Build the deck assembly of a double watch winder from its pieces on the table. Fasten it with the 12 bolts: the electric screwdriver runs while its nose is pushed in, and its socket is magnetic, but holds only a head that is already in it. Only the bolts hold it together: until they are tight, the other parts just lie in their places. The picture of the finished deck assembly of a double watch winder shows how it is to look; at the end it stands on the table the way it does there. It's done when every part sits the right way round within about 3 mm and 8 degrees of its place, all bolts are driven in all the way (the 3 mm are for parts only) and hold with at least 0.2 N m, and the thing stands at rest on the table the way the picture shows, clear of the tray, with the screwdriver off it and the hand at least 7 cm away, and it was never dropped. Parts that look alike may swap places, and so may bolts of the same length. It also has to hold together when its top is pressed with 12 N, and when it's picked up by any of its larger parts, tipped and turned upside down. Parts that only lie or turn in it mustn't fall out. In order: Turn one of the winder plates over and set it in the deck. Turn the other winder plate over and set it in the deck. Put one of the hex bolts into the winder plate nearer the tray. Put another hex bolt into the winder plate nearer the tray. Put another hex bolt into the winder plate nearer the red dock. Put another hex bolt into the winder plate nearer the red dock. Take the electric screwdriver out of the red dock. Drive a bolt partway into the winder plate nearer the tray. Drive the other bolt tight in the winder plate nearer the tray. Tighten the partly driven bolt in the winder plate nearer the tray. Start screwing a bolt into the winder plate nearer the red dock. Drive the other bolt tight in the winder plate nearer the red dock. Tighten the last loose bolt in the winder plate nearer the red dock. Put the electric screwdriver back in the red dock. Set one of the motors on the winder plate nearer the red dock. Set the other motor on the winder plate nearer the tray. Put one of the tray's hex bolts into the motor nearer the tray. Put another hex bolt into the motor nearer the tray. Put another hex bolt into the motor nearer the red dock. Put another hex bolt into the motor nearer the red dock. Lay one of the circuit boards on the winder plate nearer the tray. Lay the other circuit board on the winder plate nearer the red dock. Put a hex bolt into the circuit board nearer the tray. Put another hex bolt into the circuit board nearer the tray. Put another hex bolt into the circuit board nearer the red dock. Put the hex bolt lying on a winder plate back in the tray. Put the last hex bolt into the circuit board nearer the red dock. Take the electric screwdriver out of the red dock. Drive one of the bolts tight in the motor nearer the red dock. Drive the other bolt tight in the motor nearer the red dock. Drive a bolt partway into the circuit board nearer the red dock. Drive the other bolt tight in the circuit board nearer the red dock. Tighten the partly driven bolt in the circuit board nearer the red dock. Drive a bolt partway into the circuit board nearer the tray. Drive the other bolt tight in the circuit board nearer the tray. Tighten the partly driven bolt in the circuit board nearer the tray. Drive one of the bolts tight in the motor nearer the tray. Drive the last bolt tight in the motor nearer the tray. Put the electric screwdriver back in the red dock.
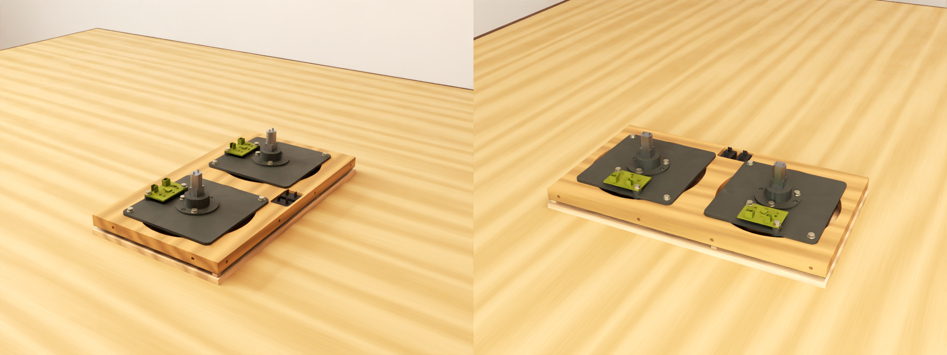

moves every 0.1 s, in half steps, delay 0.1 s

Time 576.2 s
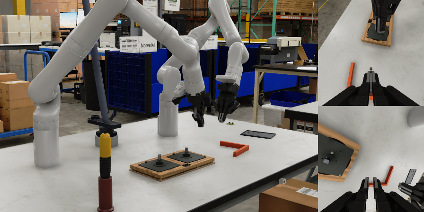C510 R541593671522589539537455581011e460476632 L562595694471582451415501552002e573477791

R521488513527564524500 L493498493497498503500
R518488513529564525500
R517490512530562527500
R518490513530560527500
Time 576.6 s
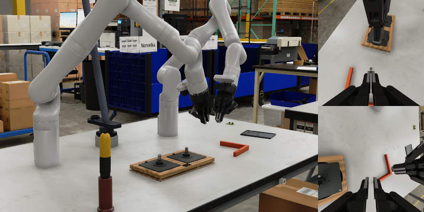C510 R545590673526585546577453543011e460477633 L561594692471581449414500550002e574478791

R519488512529558528500
R518488513530556529500 L500500500
R517490512530556529500
R518492513530556529500e509504524
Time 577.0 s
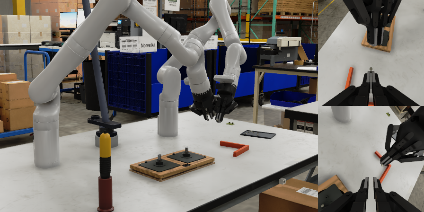C510 R549588676530580552595468496011e462478634 L561594693471581449414500550002e574478791

R519490515531554531500e511504547
R519496518529548528500e515510546
R521506519522536521500
R516518523515522513500
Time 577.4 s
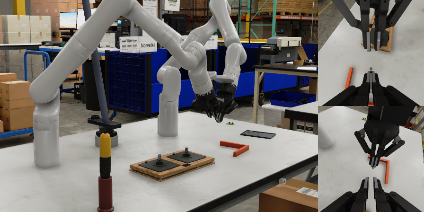C510 R554587681534575557588495453011e465480642 L561594693471581449414500550002e573478791

R512524519507510507500
R509518516
R508510512
hold
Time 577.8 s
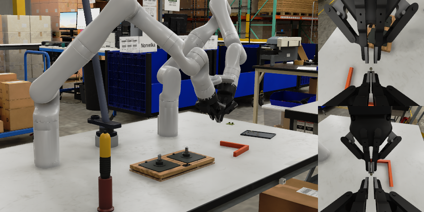C510 R556591684534574558586500449011e468483643 L561594693471581449414500550002e573478791

R501502501
hold
hold
hold
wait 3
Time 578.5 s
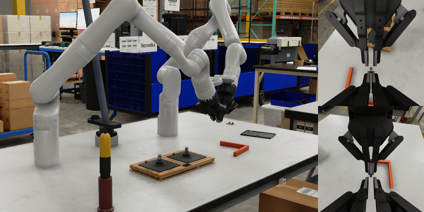C510 R556591684534574558586500449011e468483643 L561594693471581449414500550002e573478791

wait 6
R500502503
R500504503
R501506504
R504508504
R504508504
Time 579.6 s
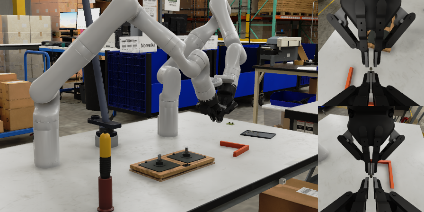C510 R556593685534574558586500449011e469483644 L561594693471581449414500550002e573478791

R501506504
R503502503
R501502501
hold
